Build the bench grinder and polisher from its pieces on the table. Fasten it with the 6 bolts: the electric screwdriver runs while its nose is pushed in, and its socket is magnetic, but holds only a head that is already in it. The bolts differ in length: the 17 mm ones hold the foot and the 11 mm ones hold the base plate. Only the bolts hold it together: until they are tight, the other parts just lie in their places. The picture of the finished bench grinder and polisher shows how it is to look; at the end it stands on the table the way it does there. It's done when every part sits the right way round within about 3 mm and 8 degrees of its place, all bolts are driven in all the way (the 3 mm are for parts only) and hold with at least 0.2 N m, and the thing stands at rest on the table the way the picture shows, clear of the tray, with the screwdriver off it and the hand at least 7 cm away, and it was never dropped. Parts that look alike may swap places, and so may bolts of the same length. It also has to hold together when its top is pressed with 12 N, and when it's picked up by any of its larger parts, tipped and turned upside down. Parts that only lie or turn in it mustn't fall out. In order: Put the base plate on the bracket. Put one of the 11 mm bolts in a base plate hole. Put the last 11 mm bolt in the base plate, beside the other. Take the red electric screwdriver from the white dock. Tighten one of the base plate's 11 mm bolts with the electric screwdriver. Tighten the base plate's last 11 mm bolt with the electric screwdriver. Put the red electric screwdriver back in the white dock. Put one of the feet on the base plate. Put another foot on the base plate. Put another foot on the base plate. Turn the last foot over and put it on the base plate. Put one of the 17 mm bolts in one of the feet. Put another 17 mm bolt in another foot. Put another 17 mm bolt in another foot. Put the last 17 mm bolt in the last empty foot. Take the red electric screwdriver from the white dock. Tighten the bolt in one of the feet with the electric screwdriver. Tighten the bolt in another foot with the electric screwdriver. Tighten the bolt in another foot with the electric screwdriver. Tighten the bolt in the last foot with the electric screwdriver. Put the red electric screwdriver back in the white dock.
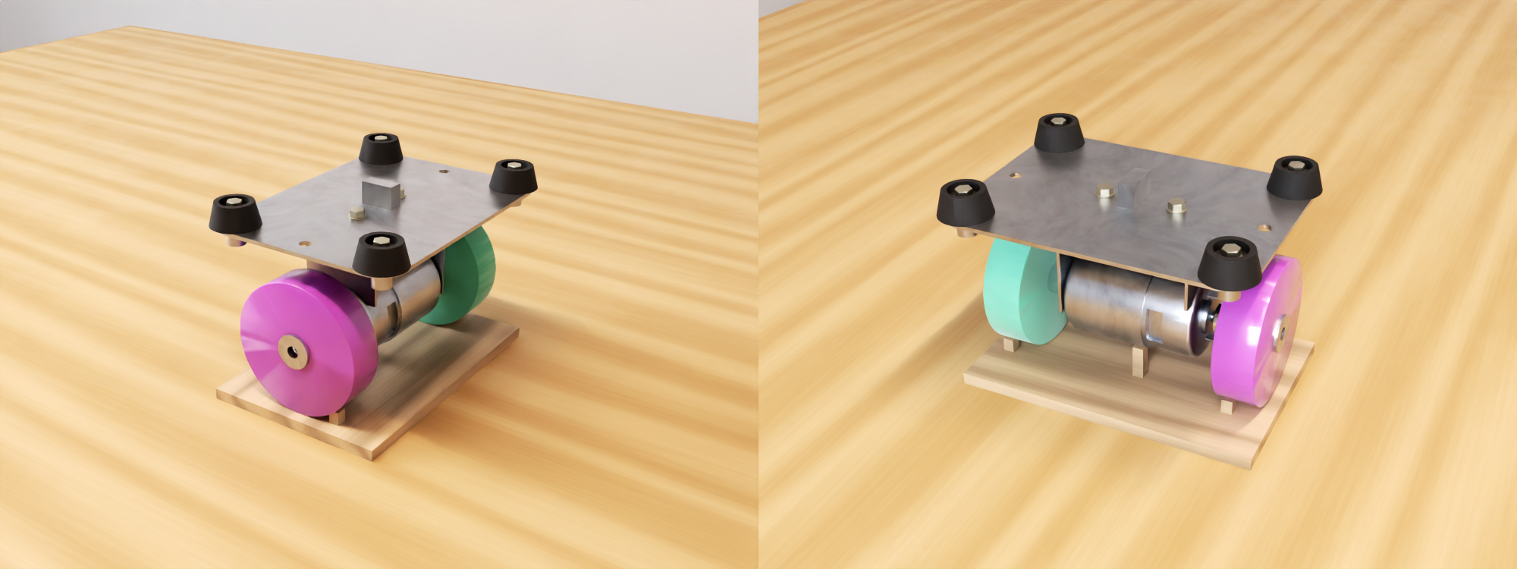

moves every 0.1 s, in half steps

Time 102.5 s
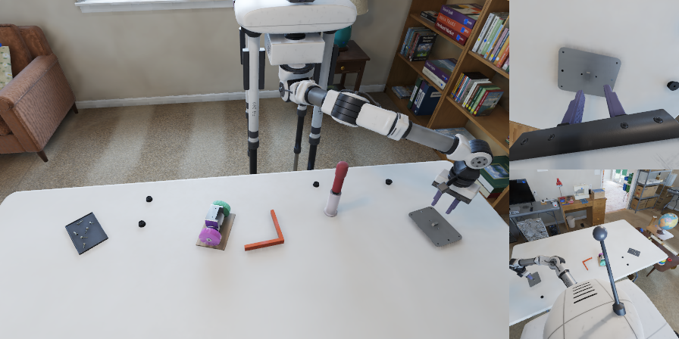C544 R652694406500600500429500571036e570621441

R500506494500464500500
R500508496500464500500
R500508496500464500500
R498506494500464500500
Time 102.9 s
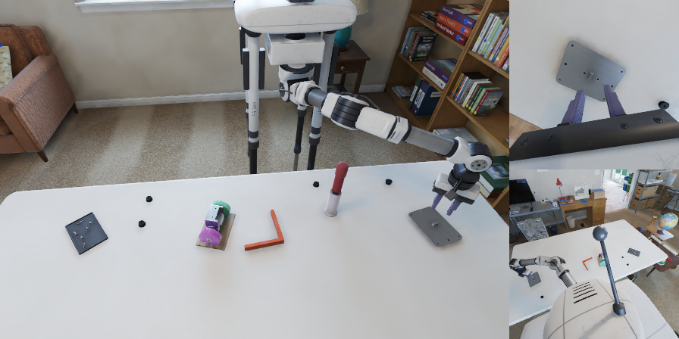C544 R652696404500600500413500549036e570623441

R500506494500464500500
R500508496500464500500
R500508496500464500500
R500508494500464500500
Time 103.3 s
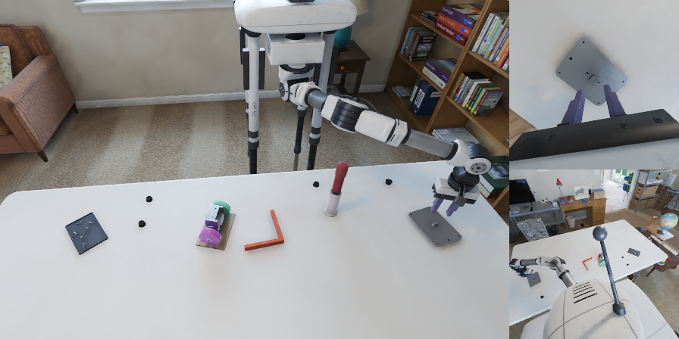C544 R652697403500600500403500523036e570625440

R500508494500464500500
R500508496500464500500
R500506496500464500500
R500506496500464500500
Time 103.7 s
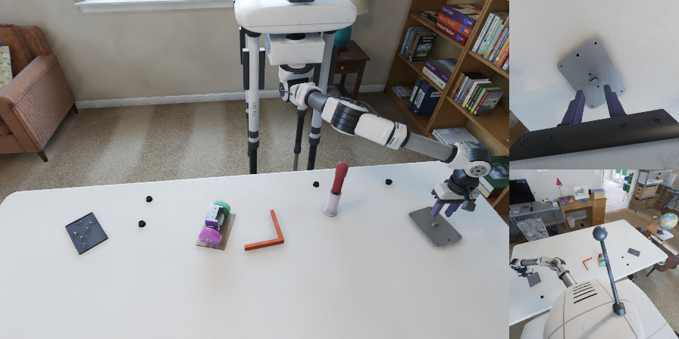C544 R652699402500600500400500496036e570627440

R500508496500464498500
R500510496500468498500
R500512496500472500500
R500514496498478500500
